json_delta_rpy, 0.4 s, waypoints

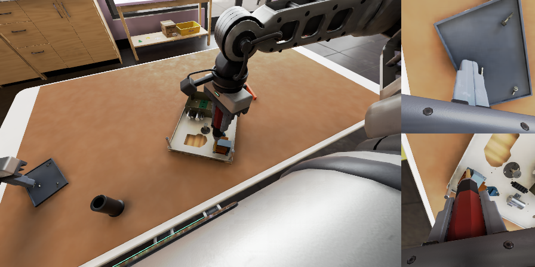R 312 -186 953, 0 2 -100, 100 9 0, 31. L 469 424 784, 0 0 -100, -13 -99 0, 0. Base. Head -25 54. Camera 106 -31 1248, 53 -25 -81, -42 -91 0

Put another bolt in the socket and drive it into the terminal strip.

{"right": {"position": {"x": 0.0, "y": 0.1, "z": -6.4}, "rotation": {"roll": -0.1, "pitch": 0.0, "yaw": 0.0}, "grip": 0.00}, "left": {"position": {"x": 3.6, "y": 1.5, "z": -2.6}, "rotation": {"roll": 0.1, "pitch": -0.1, "yaw": 0.0}}, "base": {"forward": 0.1, "left": 0.0, "turn_left": 0.0}, "head": {"pan": 0.1, "tilt": 0.0}}
